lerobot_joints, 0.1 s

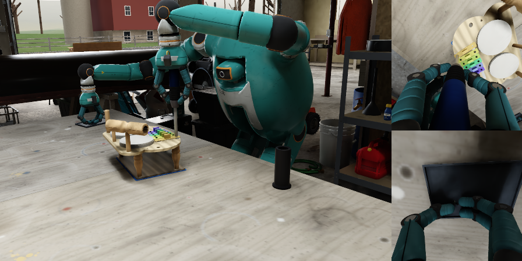R joints 52 62 -14 71 -118 96 -6, 530 -493 4, 0 0 -100, -98 -19 0, 6, tips 0 -12 129, 12 11 130, -12 11 131. L joints 102 59 -59 89 -85 103 9, 538 182 206, -4 0 -100, 70 -71 -3, 17, tips 0 18 145, 12 -18 146, -12 -14 147. Torso joints 415. Base. Camera 1105 1008 383, -59 -76 -26, -79 62 -3
{"right_j1.pos": 51.7, "right_j2.pos": 62.1, "right_j3.pos": -14.0, "right_j4.pos": 70.9, "right_j5.pos": -117.8, "right_j6.pos": 96.1, "right_j7.pos": -6.5, "right_grip.pos": 5, "right_thumb_x.pos": 0.0, "right_thumb_y.pos": -12.2, "right_thumb_z.pos": 129.1, "right_index_x.pos": 11.5, "right_index_y.pos": 11.3, "right_index_z.pos": 130.4, "right_middle_x.pos": -11.5, "right_middle_y.pos": 11.2, "right_middle_z.pos": 130.8, "left_j1.pos": 102.5, "left_j2.pos": 58.8, "left_j3.pos": -59.5, "left_j4.pos": 89.5, "left_j5.pos": -85.2, "left_j6.pos": 102.9, "left_j7.pos": 8.9, "left_grip.pos": 13, "left_thumb_x.pos": 0.0, "left_thumb_y.pos": 17.6, "left_thumb_z.pos": 144.5, "left_index_x.pos": 11.5, "left_index_y.pos": -18.2, "left_index_z.pos": 145.6, "left_middle_x.pos": -11.5, "left_middle_y.pos": -14.3, "left_middle_z.pos": 146.7, "t1.pos": 414.8, "forward.pos": 0.0, "left.pos": 0.0, "turn_left.pos": 0.0}

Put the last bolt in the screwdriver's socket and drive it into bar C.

{"right_j1.pos": 51.6, "right_j2.pos": 62.1, "right_j3.pos": -13.9, "right_j4.pos": 71.0, "right_j5.pos": -117.9, "right_j6.pos": 96.0, "right_j7.pos": -6.4, "right_grip.pos": 5, "right_thumb_x.pos": 0.0, "right_thumb_y.pos": -12.0, "right_thumb_z.pos": 129.2, "right_index_x.pos": 11.5, "right_index_y.pos": 11.4, "right_index_z.pos": 130.3, "right_middle_x.pos": -11.5, "right_middle_y.pos": 11.1, "right_middle_z.pos": 130.5, "left_j1.pos": 102.5, "left_j2.pos": 58.8, "left_j3.pos": -59.5, "left_j4.pos": 89.4, "left_j5.pos": -85.2, "left_j6.pos": 103.0, "left_j7.pos": 8.9, "left_grip.pos": 2, "left_thumb_x.pos": 0.0, "left_thumb_y.pos": -8.3, "left_thumb_z.pos": 130.6, "left_index_x.pos": 11.5, "left_index_y.pos": 8.8, "left_index_z.pos": 132.7, "left_middle_x.pos": -11.5, "left_middle_y.pos": -0.4, "left_middle_z.pos": 141.6, "t1.pos": 414.9, "forward.pos": 0.0, "left.pos": 0.2, "turn_left.pos": 0.0}
